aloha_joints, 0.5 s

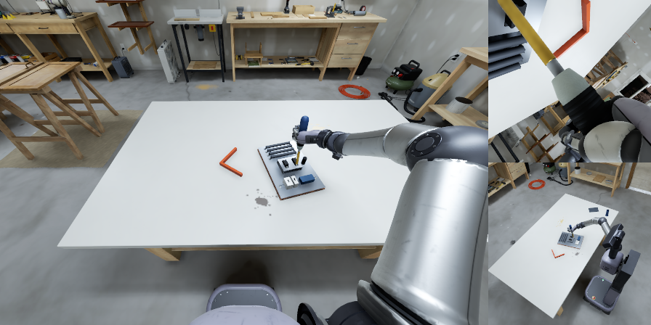R joints 126 29 2 80 -94 43 -49, 673 -232 964, 97 0 -23, -6 97 -25, 0, tips 14 55 99, 17 60 105, 4 33 102, -10 44 100. Torso joints 736. Base. Head 0 50. Camera 129 -2 1405, 65 0 -76, 0 -100 0
[2.198, 0.501, 0.034, 1.401, -1.640, 0.747, -0.853, 0.00, 0.014, 0.055, 0.099, 0.017, 0.060, 0.105, 0.004, 0.033, 0.102, -0.010, 0.044, 0.100, 0.736, 0.000, 0.000, 0.000, -0.001, 0.866]

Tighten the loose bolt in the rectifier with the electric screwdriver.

[1.983, 0.509, 0.136, 1.143, -1.577, 0.854, -0.879, 0.00, 0.015, 0.067, 0.091, 0.018, 0.054, 0.104, 0.004, 0.028, 0.099, -0.010, 0.044, 0.101, 0.736, 0.000, 0.000, 0.000, 0.000, 0.866]
